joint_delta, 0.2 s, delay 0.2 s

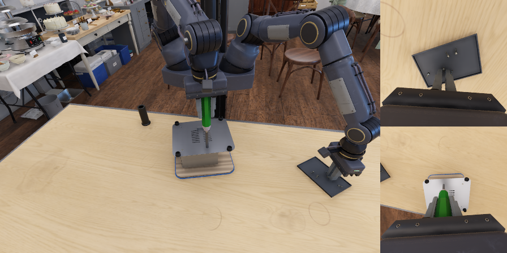R joints -38 61 -8 58 -10 72 16, 533 92 284, 0 0 -100, 36 -93 0, 27. L joints 28 65 -26 62 11 43 62, 483 535 15, 0 0 -100, -96 -28 0, 7. Torso joints 594. Camera 1000 199 657, -71 -25 -66, -26 96 -8

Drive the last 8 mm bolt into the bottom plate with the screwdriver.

R500502499503499495502473 L502503501497500501499493
